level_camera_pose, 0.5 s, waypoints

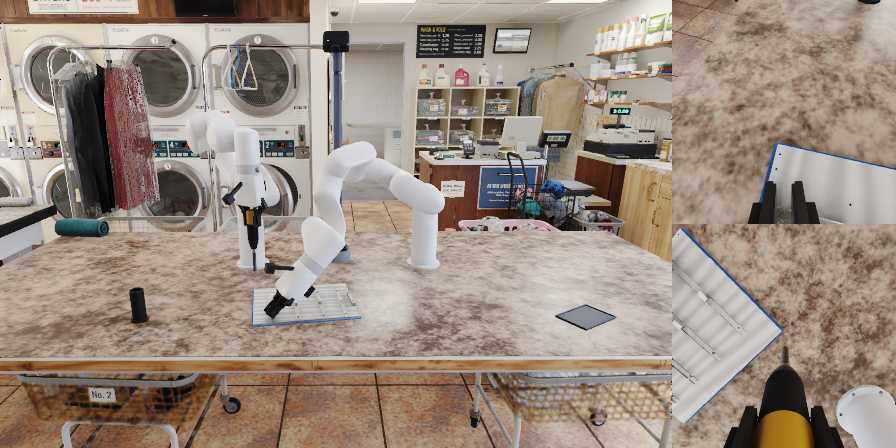R -272 380 1420, 2 100 0, -82 1 57, 35. L -179 583 1189, -66 71 -26, -37 -1 93, 10. Camera 627, 0 27 96, 100 0 0
R432595605502600500418501557035 L455646547434571474463499593010

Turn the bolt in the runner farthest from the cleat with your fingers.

R432595605501600500418500557000 L455646547436571470457500590010
